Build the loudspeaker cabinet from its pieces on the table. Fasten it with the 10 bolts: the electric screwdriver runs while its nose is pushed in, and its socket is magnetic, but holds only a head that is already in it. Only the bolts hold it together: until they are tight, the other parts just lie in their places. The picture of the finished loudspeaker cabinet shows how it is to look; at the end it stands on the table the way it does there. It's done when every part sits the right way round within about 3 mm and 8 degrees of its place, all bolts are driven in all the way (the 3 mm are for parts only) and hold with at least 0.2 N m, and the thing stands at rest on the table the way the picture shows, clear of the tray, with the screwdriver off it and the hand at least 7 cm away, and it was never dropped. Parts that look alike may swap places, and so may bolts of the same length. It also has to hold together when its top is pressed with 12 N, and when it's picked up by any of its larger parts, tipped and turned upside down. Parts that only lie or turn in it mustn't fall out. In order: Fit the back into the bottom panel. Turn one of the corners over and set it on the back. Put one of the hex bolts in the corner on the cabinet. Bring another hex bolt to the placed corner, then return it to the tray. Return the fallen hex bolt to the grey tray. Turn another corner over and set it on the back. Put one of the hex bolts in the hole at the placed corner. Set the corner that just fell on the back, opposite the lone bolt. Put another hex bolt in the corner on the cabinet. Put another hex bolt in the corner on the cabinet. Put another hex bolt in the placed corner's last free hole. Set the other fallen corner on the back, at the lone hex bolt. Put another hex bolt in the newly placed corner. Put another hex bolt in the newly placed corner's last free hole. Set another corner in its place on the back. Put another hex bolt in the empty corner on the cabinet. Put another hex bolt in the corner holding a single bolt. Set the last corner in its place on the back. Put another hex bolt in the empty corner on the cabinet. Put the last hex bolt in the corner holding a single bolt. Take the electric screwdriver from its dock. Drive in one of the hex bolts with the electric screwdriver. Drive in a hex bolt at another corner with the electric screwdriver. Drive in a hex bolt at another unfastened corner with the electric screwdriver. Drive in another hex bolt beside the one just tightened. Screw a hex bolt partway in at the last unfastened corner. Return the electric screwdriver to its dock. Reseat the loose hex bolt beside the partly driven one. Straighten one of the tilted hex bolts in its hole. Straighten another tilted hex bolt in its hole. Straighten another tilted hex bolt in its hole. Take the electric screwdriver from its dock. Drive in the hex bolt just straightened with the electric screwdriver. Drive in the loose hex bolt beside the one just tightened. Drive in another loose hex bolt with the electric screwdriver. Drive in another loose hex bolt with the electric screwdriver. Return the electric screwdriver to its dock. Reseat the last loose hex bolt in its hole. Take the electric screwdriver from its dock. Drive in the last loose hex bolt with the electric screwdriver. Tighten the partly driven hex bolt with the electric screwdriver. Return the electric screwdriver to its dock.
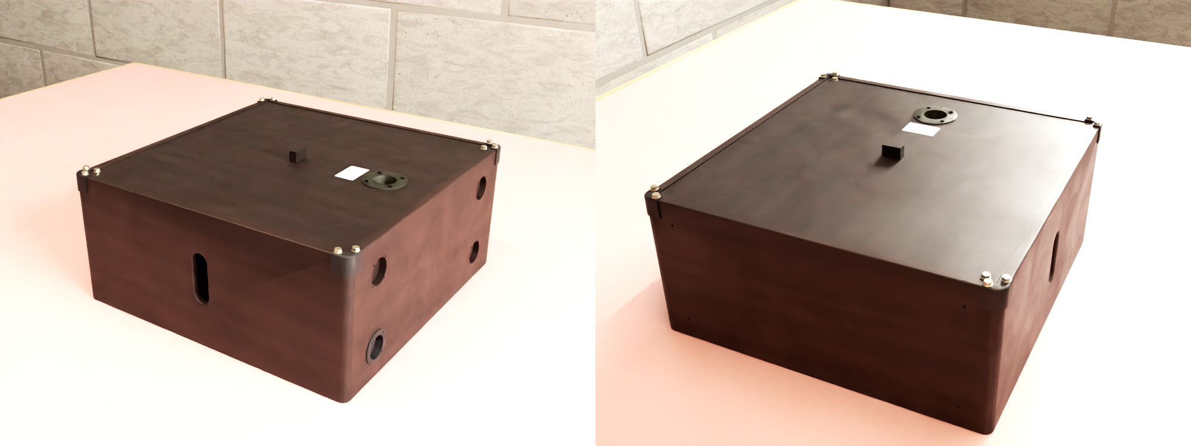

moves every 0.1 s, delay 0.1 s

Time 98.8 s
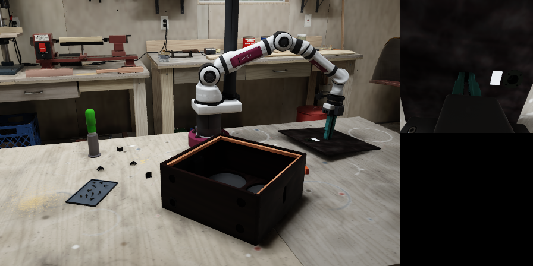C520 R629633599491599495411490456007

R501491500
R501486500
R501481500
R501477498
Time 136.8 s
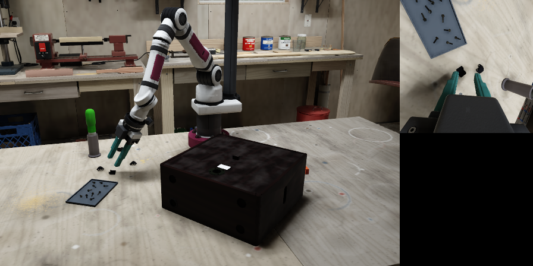C520 R423625525453588508430457557032

R499503501512466483500
R499503501510465483500
R498503501508464483500
R498503500505463483500
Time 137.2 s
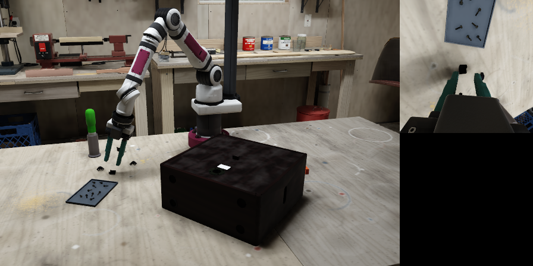C520 R422627526473596507404473507032

R498504500503463484500
R498504500501463485500
R498505500499463485500
R498504500497463485500
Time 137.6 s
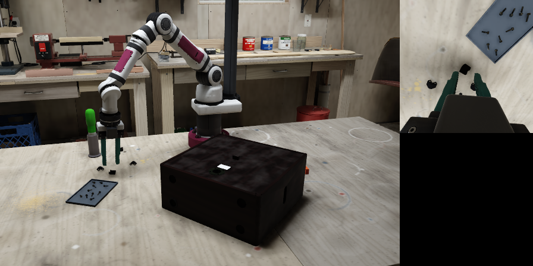C520 R421628526495600503411497455032

R498504500494463486500
R497504501492463486500
R497504501491466487500
R498503500490469489500
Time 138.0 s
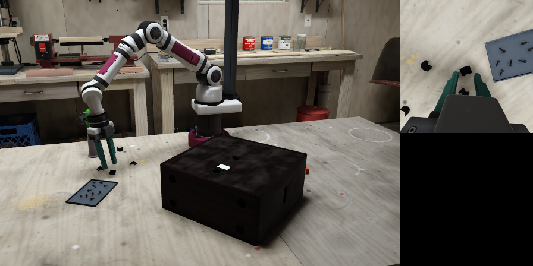C520 R420630526517599499449508414032

R499502500491475491500
R499501500494483494500
R500501500496491497500
hold
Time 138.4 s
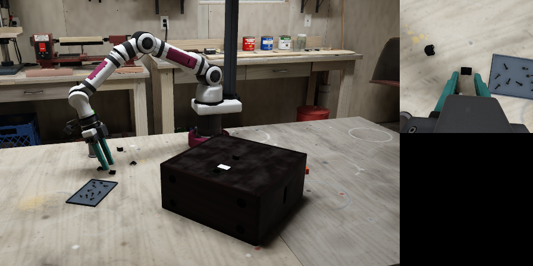C520 R420631526532595496484501401032

hold
hold
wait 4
R500502500
R501506500
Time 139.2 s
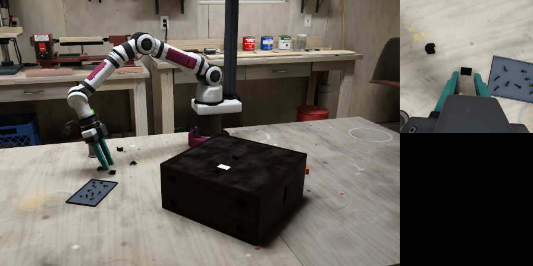C520 R420631526532594495487500401032

R502509500
R503510500
R502509500
R502507500500501500500
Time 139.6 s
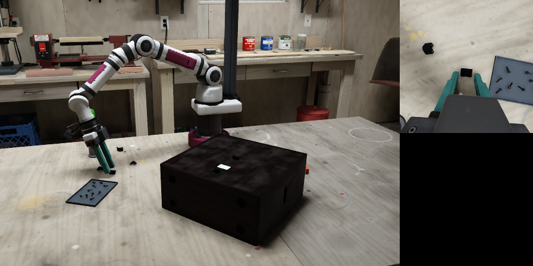C520 R420634526532594495487500401032

R501504500
R500502500
R500501500
hold
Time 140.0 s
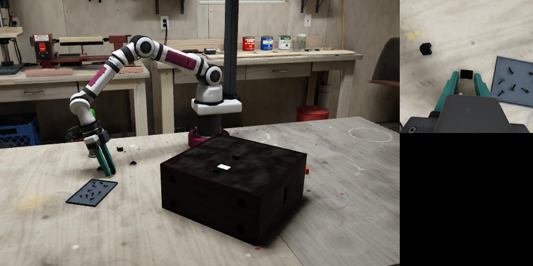C520 R421636526532594495486500401032

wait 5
R500500500500500500468
hold
hold
hold
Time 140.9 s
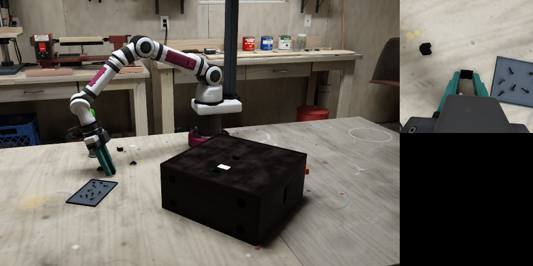C520 R421636526532594495486500401024

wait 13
R500497500
R500494500
R501489500500500501500
R501485500500500502500
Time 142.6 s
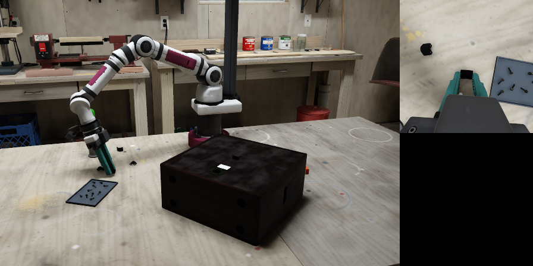C520 R421635526532595495486500401023

R501485502501500507500
R500488505502500514500
R499494510503500524500
R498498513504500530500
